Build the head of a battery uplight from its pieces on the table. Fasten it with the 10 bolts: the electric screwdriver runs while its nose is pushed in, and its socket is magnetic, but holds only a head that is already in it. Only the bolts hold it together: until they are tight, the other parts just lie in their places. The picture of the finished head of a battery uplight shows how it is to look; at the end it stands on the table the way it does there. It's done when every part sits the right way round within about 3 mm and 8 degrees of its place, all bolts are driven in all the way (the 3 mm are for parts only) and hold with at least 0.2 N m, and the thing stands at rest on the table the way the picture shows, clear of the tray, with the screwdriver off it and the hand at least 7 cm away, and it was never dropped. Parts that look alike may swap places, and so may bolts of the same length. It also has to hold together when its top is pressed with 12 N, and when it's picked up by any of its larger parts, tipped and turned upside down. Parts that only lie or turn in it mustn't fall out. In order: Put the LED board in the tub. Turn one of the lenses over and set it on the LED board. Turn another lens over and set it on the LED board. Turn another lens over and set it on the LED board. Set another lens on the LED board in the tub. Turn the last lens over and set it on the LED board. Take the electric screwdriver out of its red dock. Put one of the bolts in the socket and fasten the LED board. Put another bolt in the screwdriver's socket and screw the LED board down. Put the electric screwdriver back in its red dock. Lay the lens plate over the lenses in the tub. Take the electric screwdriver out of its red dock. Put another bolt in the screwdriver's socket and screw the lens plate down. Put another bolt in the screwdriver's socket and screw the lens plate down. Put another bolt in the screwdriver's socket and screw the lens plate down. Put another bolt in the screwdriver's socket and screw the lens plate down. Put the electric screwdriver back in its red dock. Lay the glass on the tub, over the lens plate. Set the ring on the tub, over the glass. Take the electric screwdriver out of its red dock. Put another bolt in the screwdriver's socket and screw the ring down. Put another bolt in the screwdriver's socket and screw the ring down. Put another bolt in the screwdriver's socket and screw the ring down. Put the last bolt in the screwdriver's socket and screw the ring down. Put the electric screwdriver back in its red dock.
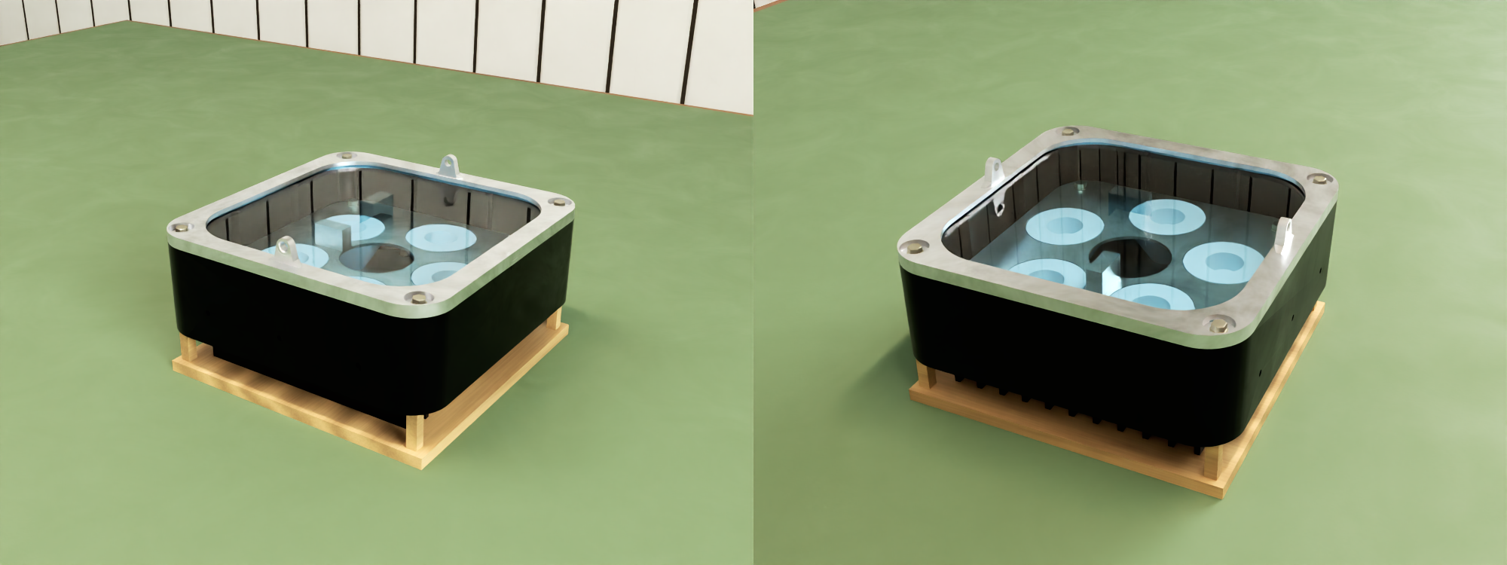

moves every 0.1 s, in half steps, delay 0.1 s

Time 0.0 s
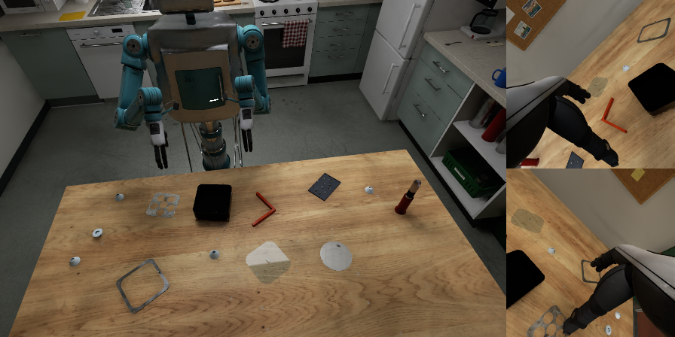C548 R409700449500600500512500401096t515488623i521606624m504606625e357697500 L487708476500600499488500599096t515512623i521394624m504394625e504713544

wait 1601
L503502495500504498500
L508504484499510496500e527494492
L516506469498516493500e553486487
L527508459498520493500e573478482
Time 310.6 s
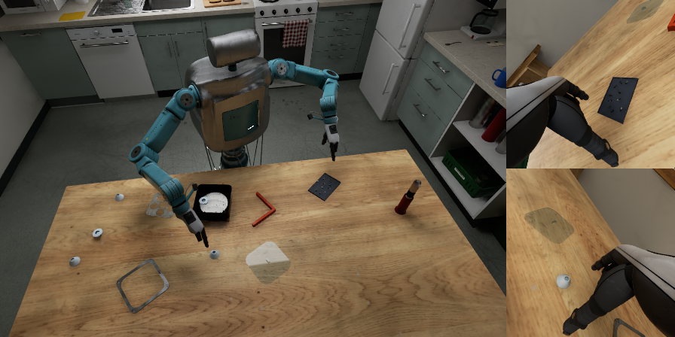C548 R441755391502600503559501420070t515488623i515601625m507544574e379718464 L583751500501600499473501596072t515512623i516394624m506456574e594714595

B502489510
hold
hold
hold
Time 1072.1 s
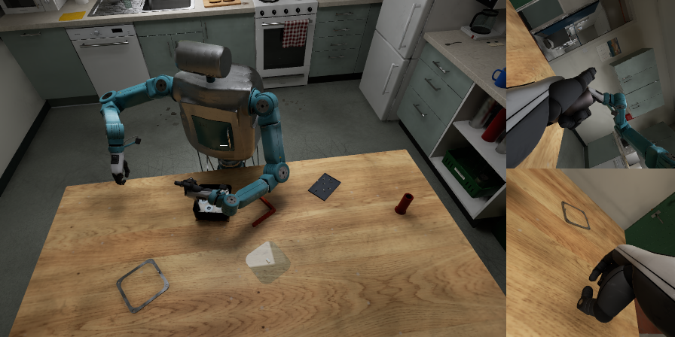C548 R350750460500600500493500400005t518532606i518562608m506543574e322710550 L426725445455469584589489544000t566405579i521470571m505469561e519749466

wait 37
L500504498
L501500496
L501496496
L501492496
L503488497
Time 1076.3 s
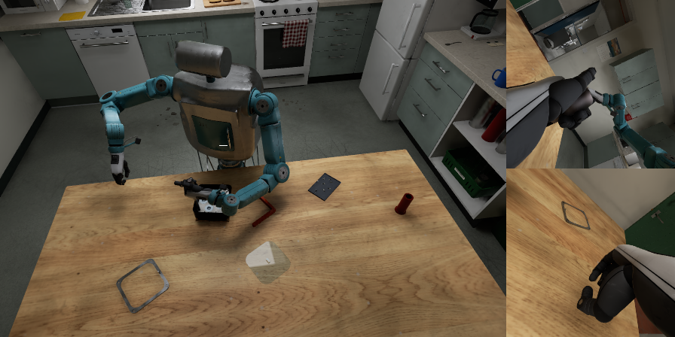C548 R350750460500600500493500400005t518532606i518562608m506543574e322710550 L426724444455469583589489544000t566405579i521470571m505469561e519749466

L502476499
L500456500e510488486
L500450500
L500456500
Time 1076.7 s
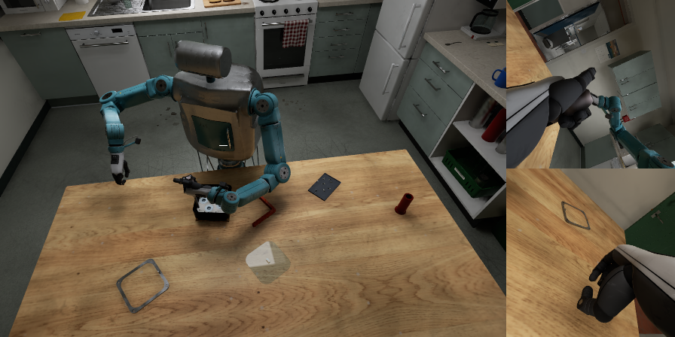C548 R350750460500600500493500400005t518532606i518562608m506543574e322710550 L426717444455467583589489544000t565404579i521470571m505469561e520747464

L500466502
L500482502
hold
hold
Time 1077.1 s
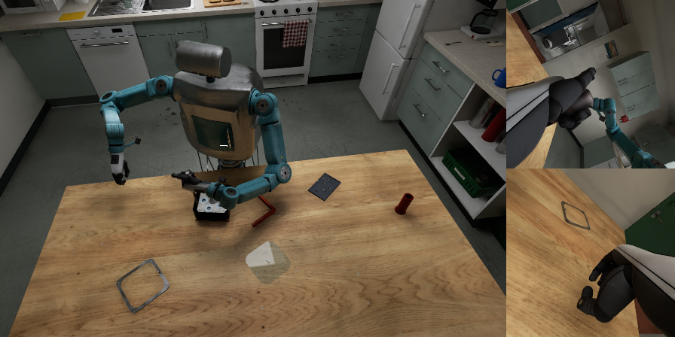C548 R350750460500600500493500400005t518532606i518562608m506543574e322710550 L426711444455467583589489544000t565404579i521470571m505469561e521746462

hold
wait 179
B500501502
B499505510
B497511520
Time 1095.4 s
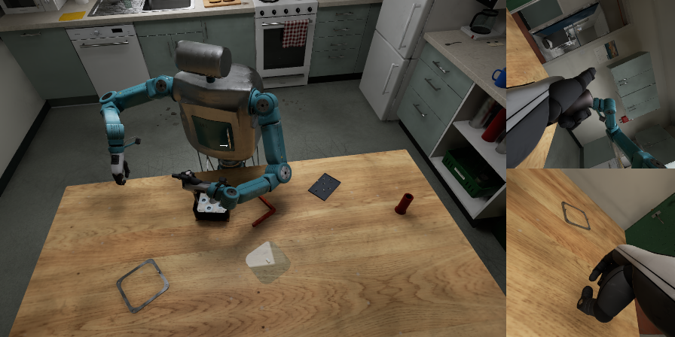C548 R351750459501600500494500400005t518532606i518562608m506543574e322710549 L427712444454467583589489544000t565404579i521470571m505469561e521746462

B495517530
B494523540
B493527549
B491531557
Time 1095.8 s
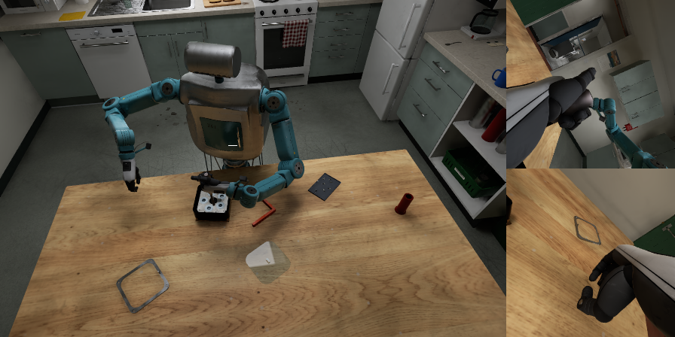C548 R370750448501600500504500400005t518532606i518562608m506543574e330710537 L447712440446467577584489554000t565404579i521470571m505469561e536746468

B489535563
B488538568
B488539572
B488541576
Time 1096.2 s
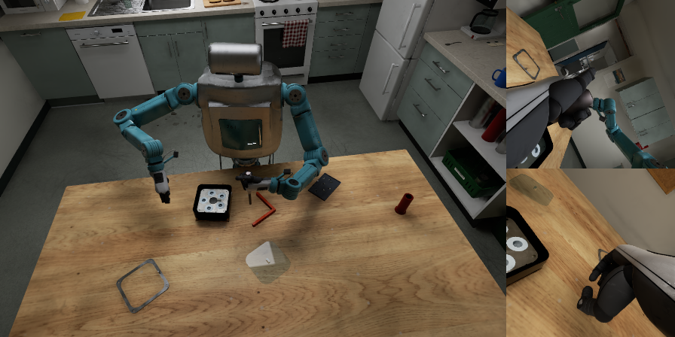C548 R409750432500600501524500403005t518532606i518562608m506543574e351710512 L486712440431467565571489569000t565404579i521470571m505469561e566746484

B487542577
B487542577
B487541575
B488539572
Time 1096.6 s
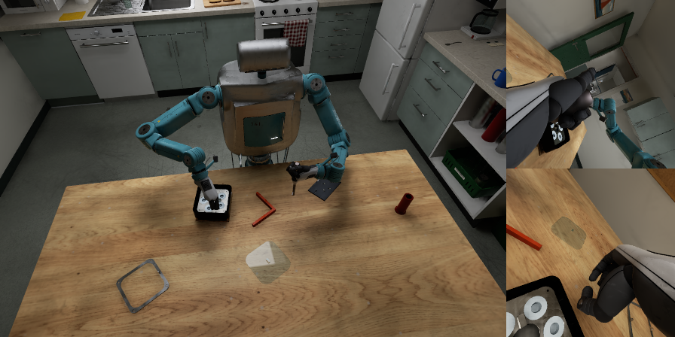C548 R458750424500600501547500412005t518532606i518562608m506543574e382710488 L531712450418467546552489585000t565404579i521470571m505469561e598746512

B488537568
B489534563
B491530556
B493526547
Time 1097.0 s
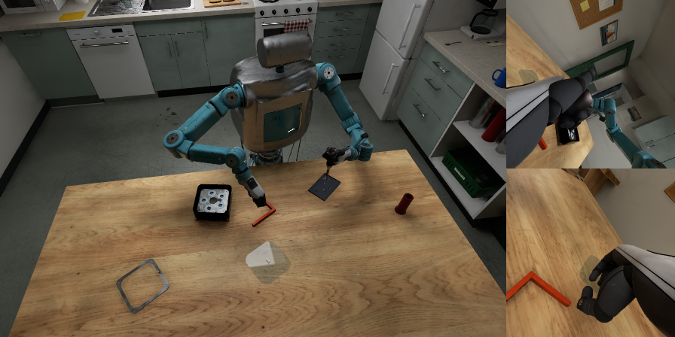C548 R501750427500600501564500423005t518532606i518562608m506543574e415710473 L566712468410467528534489593000t565404579i521469571m505469561e620746543

B495521539
B496516530
B497511519
B499505509
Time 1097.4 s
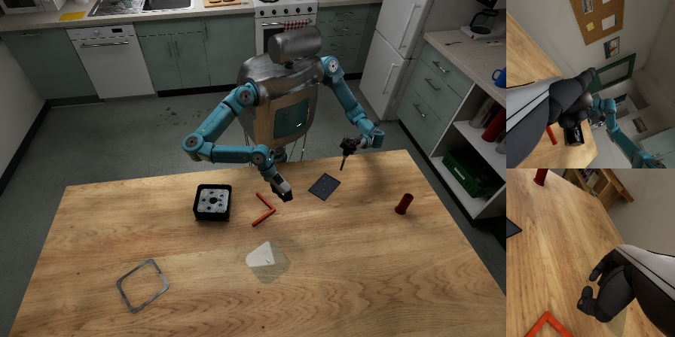C548 R523750432500600500572500431005t518532606i518562608m506543574e435710468 L584712480407467518523489597000t565404579i521469571m505469561e630746563

hold
hold
hold
hold
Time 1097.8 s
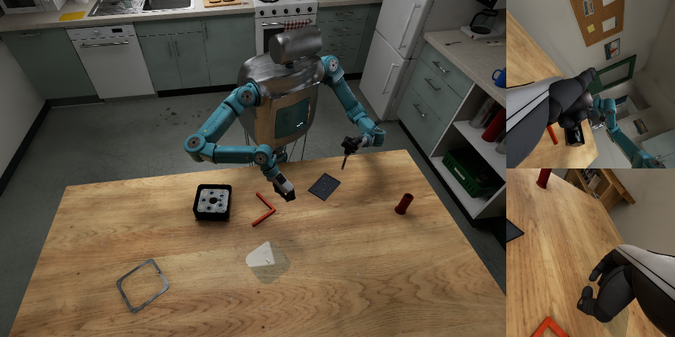C548 R525750432500600501573500432005t518532606i518562608m506543574e437710467 L585712480407467518522489597000t565404579i521469571m505469561e631746566

hold
hold
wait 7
R503502503 L500494500
R514508512502502499500 L500482500
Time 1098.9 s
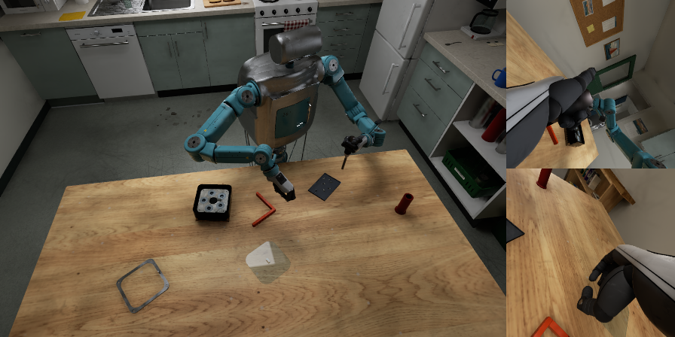C548 R525750432500600500573500432005t518532606i518562608m506543574e437710467 L585712481407467518522489597000t565404579i521469571m505469561e631746566

R527516523504504499500 L509472504
R544526538505506497500 L528464513498498500500
R556534545507506496500 L548464523496496499500
R563538551509506496500 L565470529496496499500
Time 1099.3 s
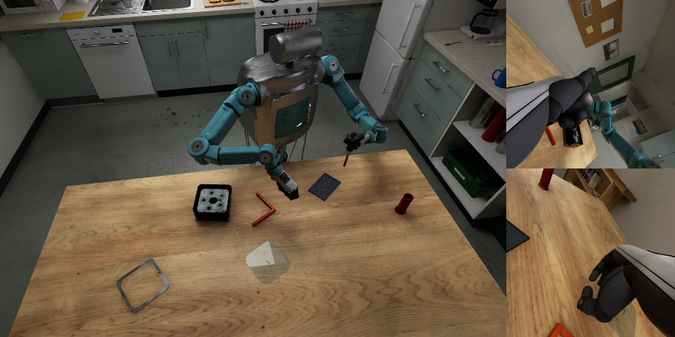C548 R530753437501600503571501430005t518532606i518562608m506543574e442715466 L588706482407467517522489597000t565404579i521469571m505469561e633744566

R566538550509508496500 L565480527496496499500
R566540548507508496500 L550488521
R565540546507508496500 L530492514
R567540546508508494500
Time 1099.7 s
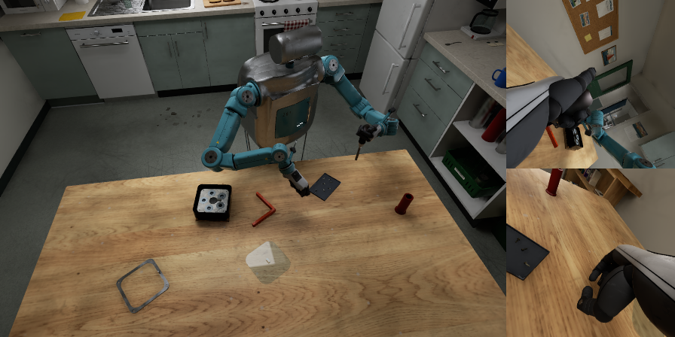C548 R545762448505599510567504426005t518532606i518562608m506543574e454727465 L600702487407468515519491598000t565404579i521469571m505469561e638741571

R564540547508508494500
R562540549507508496500
R553540543507506498500
R542538531505504497500e533524515
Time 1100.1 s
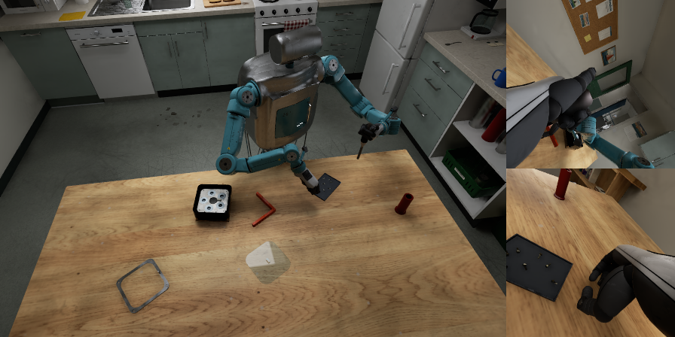C548 R559771458509598515563506422005t518532606i518562608m506543574e468738468 L602701488407468515519491598000t565404579i521469571m505469561e639741571

R526532519503504497500
R512522509
R503514505
hold
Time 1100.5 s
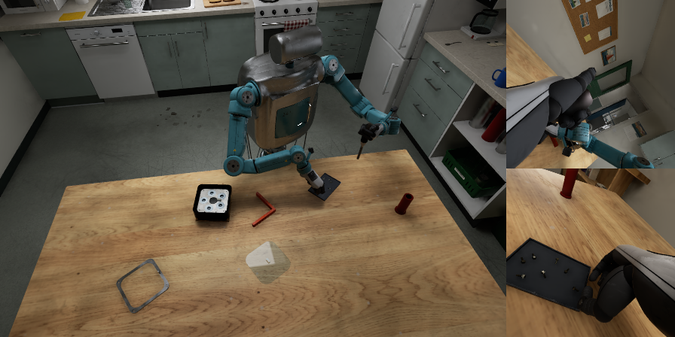C548 R566777463511598518561507421005t518532606i518562608m506543574e473742471 L602701488407468515519491598000t565404579i521469571m505469561e638741571

hold
hold
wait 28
R501504502
R503510503
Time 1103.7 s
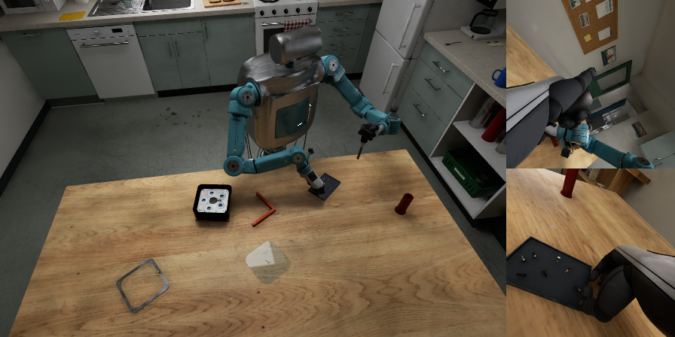C548 R566778463511598517561507421005t518532606i518562608m506543574e473742471 L602701488407468515519491598000t565404579i521469571m505469561e638741571

R505520505
R507526506
R505526505
R503522505
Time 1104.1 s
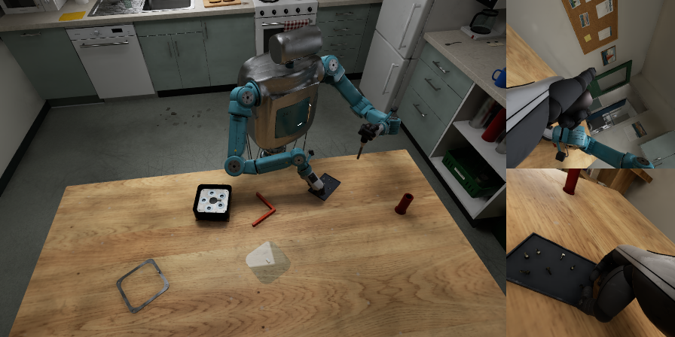C548 R567783464511598518561507421005t518532606i518562608m506543574e474744473 L602701488407468515519491598000t565404579i521469571m505469561e638741571

R501516502
R500510500
R500506500
hold
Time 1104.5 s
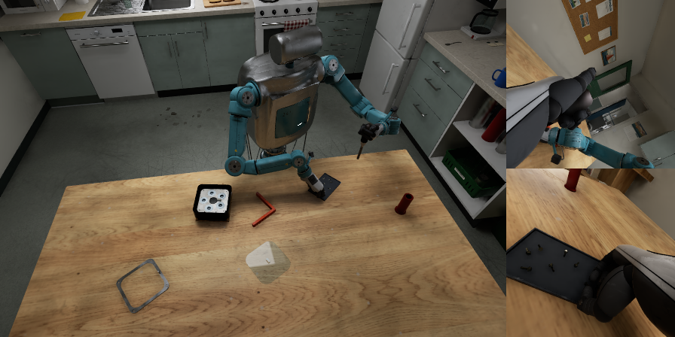C548 R567786464511598517561507421005t518532606i518561608m506543574e474745474 L602701488407468515519491598000t565404579i521469571m505469561e638741571

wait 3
Ri500501501
hold
hold
R500504502
hold
Ri499500500
R500506502t500503499i500498499m500500499
Rt500504499i501496499m500500497
Rt500504499m500500497
Ri500498500m500500497
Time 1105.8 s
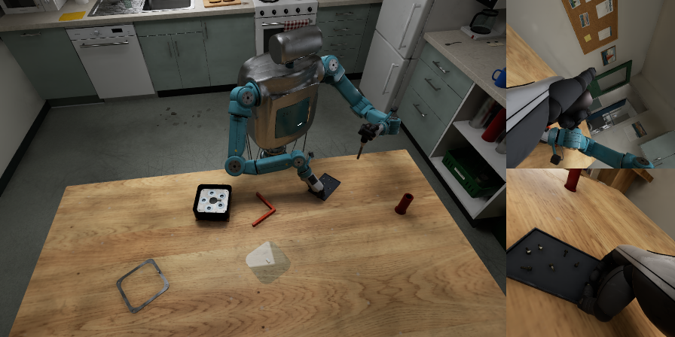C548 R567786464512598517561507421002t518534605i518559606m506543573e474745474 L602701488407468515519491598000t565404579i521469571m505469561e638741571

Rt500502499i500499500m500500497
Rt500501500m500500497
Rt500501500i500499500m500500497
Rt500501500i500498500m500500497
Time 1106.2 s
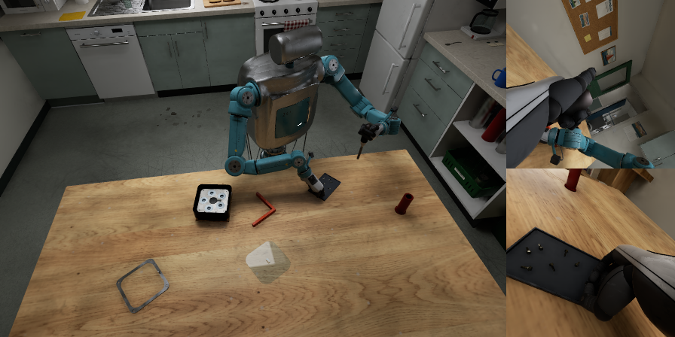C548 R567786465512598517561507421000t518537605i519557606m507543569e474745474 L602701488407468515519491598000t565404579i521469571m505469561e638741571

Rm500500497
R500504500t500502500m500500497
Ri500498501m500501498
Rm500501498
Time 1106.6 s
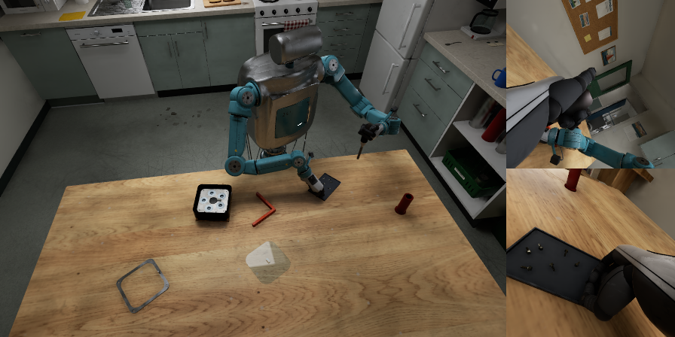C548 R567786464512598517561507421000t518538605i519556605m507543565e474745474 L602701488407468515519491598000t565404579i521469571m505469561e638741571

R498506501t500502499i500498500
Rt500501500
Rt500502500
R498504501i500498500
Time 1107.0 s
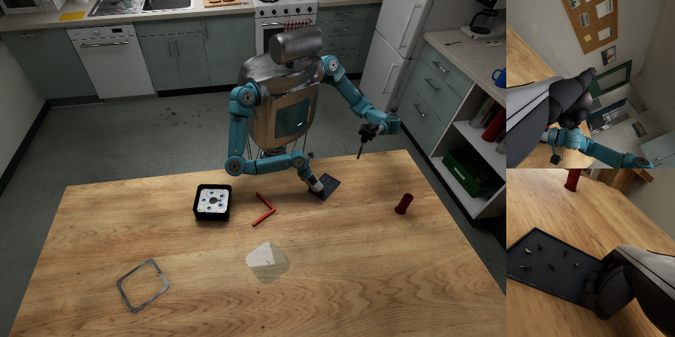C548 R567786464512598517561506421000t518540605i519554606m507544563e474745474 L602701488407468515519491598000t565404579i521469571m505469561e638741571

Rm500501500
Rt500502499
hold
hold
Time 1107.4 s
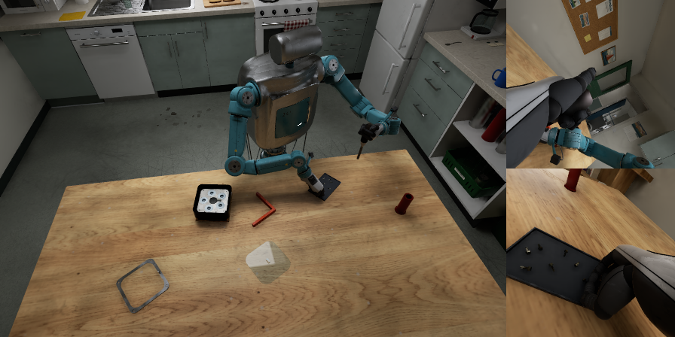C548 R567786464512598517561506421000t518540605i519554606m507545563e474745474 L602701488407468515519491598000t565404579i521469571m505469561e638741571

hold
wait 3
Re515562585
hold
Ri500498499
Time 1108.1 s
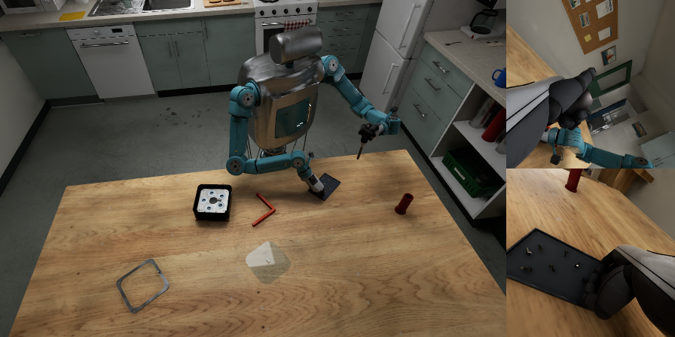C548 R568786465512598518561507421000t518541605i519553606m507545563e475750481 L602701488407468515519491598000t565404579i521469571m505469561e638741571

R499502498i500498500
R499500498
R500500500500500500500t500502499
hold
hold
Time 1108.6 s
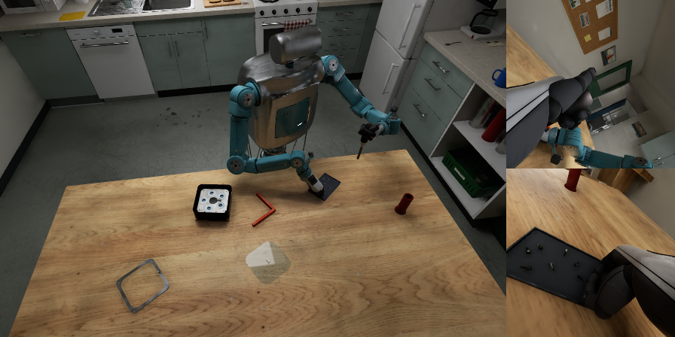C548 R567786464512598517561507421000t518541605i519552606m507545563e476753485 L602701488407468515519491598000t565404579i521469571m505469561e638741571

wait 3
Rt501505498i501496498m500499501
Rt501510495i502491495m500499502
Rt502515491i503487492m500500501
R500500500t502515490i503487491
R500496500t502515490i503486491m500501499
R500488500
R500478500m500500499
R500468500t502516490
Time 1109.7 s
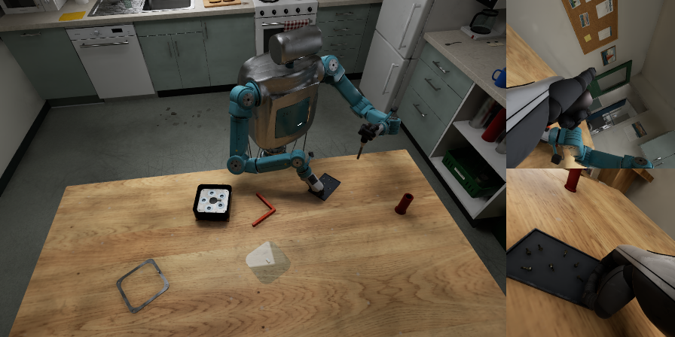C548 R567785464512598517561507421000t518542605i519552606m507545563e476753484 L602701488407468515519491598000t565404579i521469571m505469561e638741571

R500466500
R500474500
R500482500
Ri503485490
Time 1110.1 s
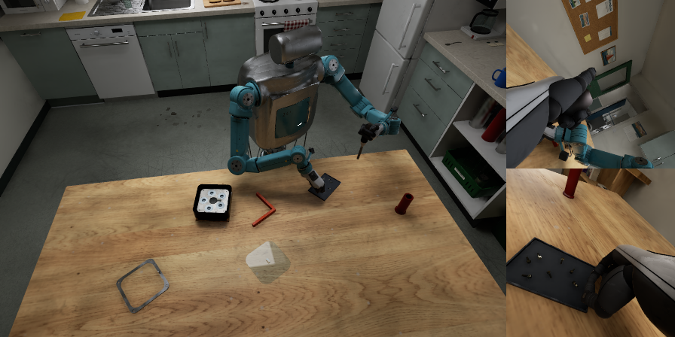C548 R567779465512598517561507421000t518542606i519552607m507545563e477752483 L602701488407468515519491598000t565404579i521469571m505469561e638741571

hold
hold
Rt502517489
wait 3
Rt502514490i503487491m500500501
R499502498t501508495i501492496m500499505
R497502497t500496499i499504500m500498509
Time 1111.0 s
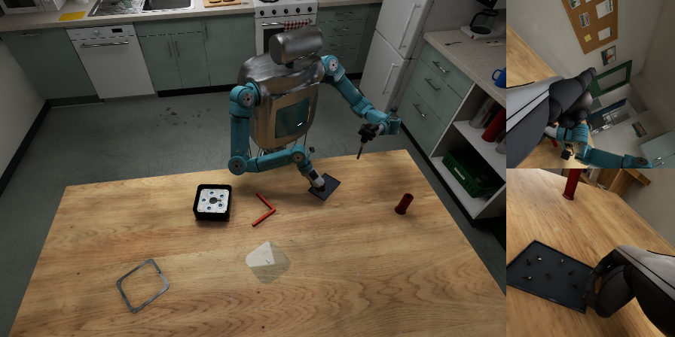C548 R567778464512598517561507421000t518542606i519552607m507545563e478752482 L602701488407468515519491598000t565404579i521469571m505469561e638741571

R495504497t500494500i499506500m500500506
R495504495t500494500m499500506
R495504495t500493501i499507501m500500502
R495502497m500500502
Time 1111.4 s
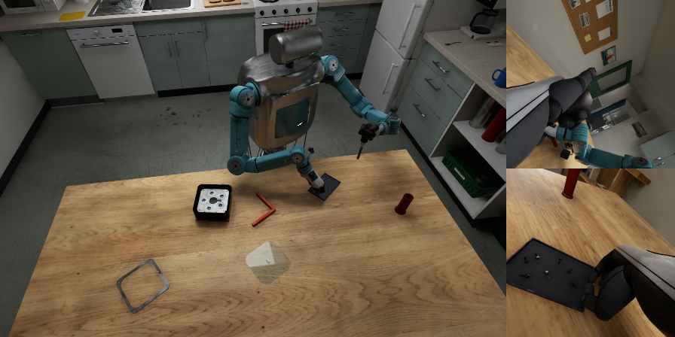C548 R566778464512598517561507421000t518537606i519557607m506544571e477752482 L602701488407468515519491598000t565404579i521469571m505469561e638741571

R497502497m500500502
hold
R498500500
hold
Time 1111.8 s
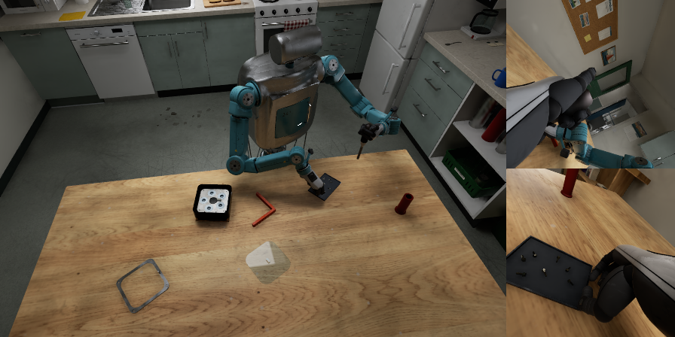C548 R566779463512598517561507421005t518533607i518562608m506544574e476751482 L602701488407468515519491598000t565404579i521469571m505469561e638741571

hold
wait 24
R504504501
R507508504498504500500
R512514509497508497500
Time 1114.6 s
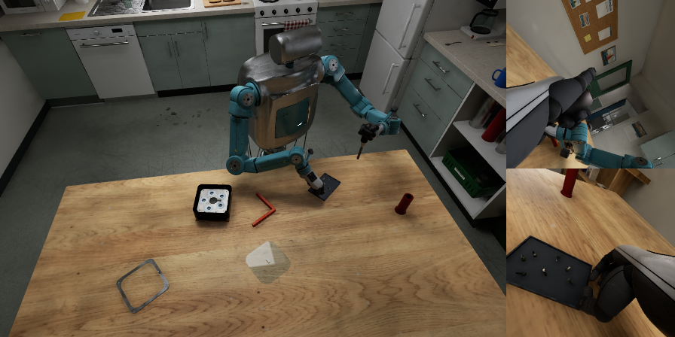C548 R566779463512598517561507421005t518533607i518562608m506544574e476752482 L602701488407468515519491598000t565404579i521469571m505469561e638741571

R517520515497510497500
R517522515497508497500
R514522512497506497500
R508518508498504500500
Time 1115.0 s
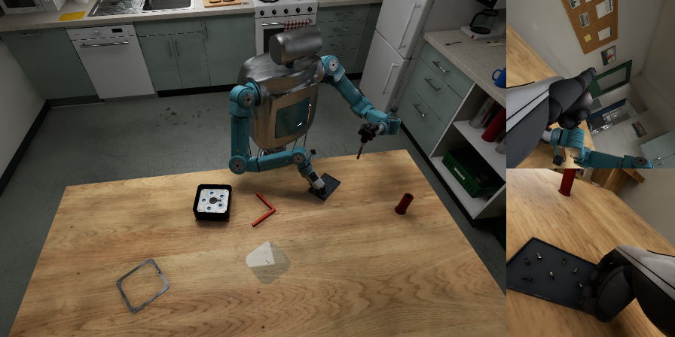C548 R569783465514598514556504417005t518533607i518562608m506544574e478754486 L602701488407468515519491598000t565404579i521469571m505469561e638741571

R503512503
R500506498
hold
hold
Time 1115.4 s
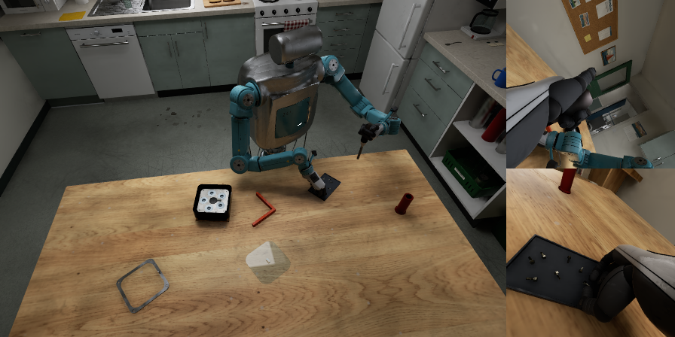C548 R570786466515598513554503416005t518533607i518562608m506544574e479755488 L602701488407468515519491598000t565404579i521469571m505469561e638741571

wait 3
R500502500
Ri499500500
R500504502
R500506502
R500506502500500500500t500501500
Rt500503499i500497499m500500499
Rt500505498i501496498m500500497
hold
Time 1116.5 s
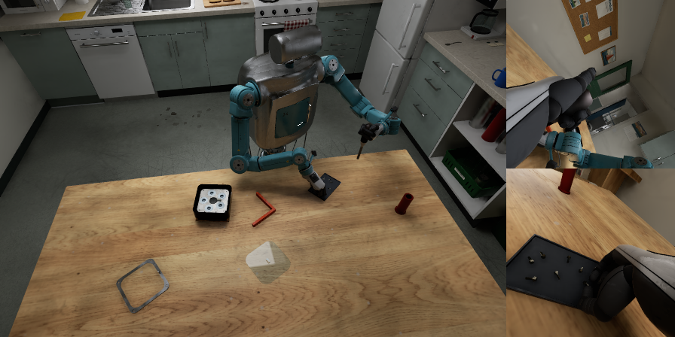C548 R570786466515598513554502416004t518533606i518561607m506544574e479755488 L602701488407468515519491598000t565404579i521469571m505469561e638741571

Rm500500497
Ri500499500m500500497
Ri500499500m500500497
R500498500t500501500i500499501m500500497
Ri500499501m500500497
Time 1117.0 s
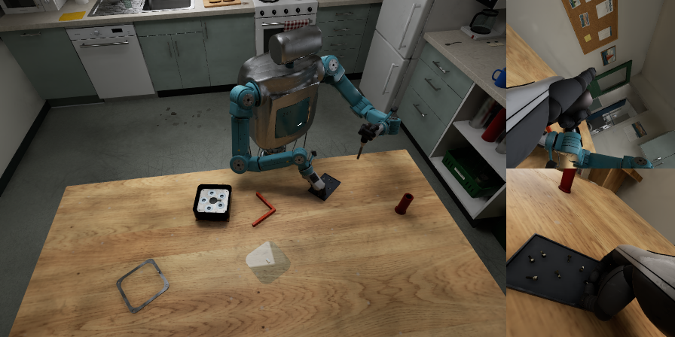C548 R570786466515598513554503416000t518538604i519557605m506544569e479755488 L602701488407467515519491598000t565404579i521469571m505469561e638741571

R500504500t500501500i500498500m500500497
R500508500t500502500m500500497
R500500500i500498500m500500497
Rm500501498
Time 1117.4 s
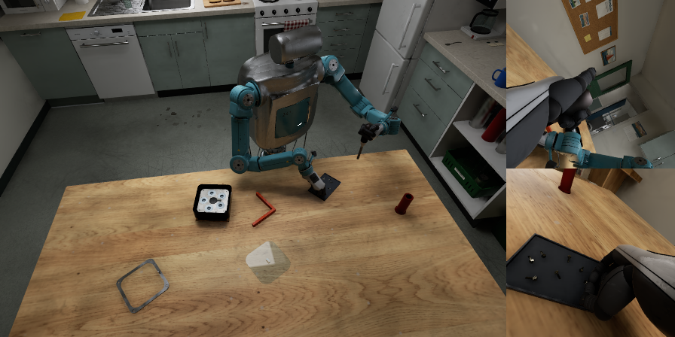C548 R570786466515598513554502416000t518539604i519555605m506544565e479755488 L602701488407468515519491598000t565404579i521469571m505469561e638741571

Rt500501500m500501498
Rt500502500i500499500m500501499
hold
Rt500500501i500500501
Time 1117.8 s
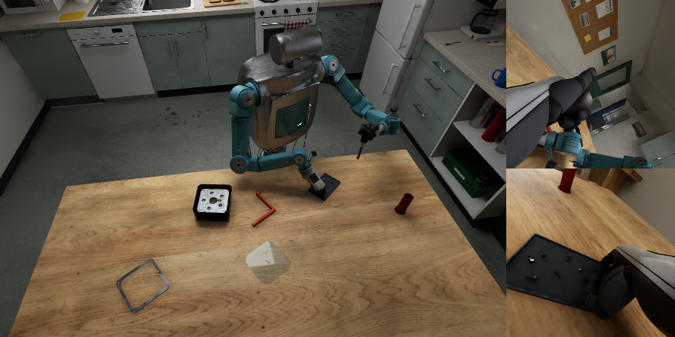C548 R570786466515598513554503416000t518540605i519554606m506545563e479755488 L602701488407468515519491598000t565404579i521469571m505469561e638741571

Rt500498502i500502502m500499503
Rt500499500i500500501m500499505
R500504500t500503499i500497499m500499504
Rm500501500
